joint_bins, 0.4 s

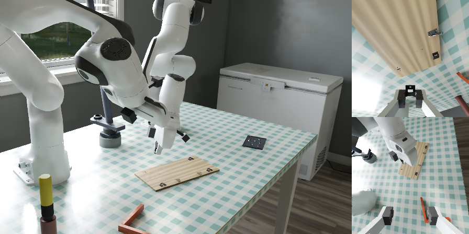R joints -118 37 116 142 5 66 -86, 454 -301 311, -20 59 -78, 98 7 -21, 54. L joints 39 19 18 135 18 18 -91, 354 -96 110, -6 -25 -97, 78 -62 11, 15. Camera 1085 -1031 635, -55 78 -31, 81 59 5

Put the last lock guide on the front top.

84 139 148 121 86 154 127 171 185 143 83 119 90 136 223 33
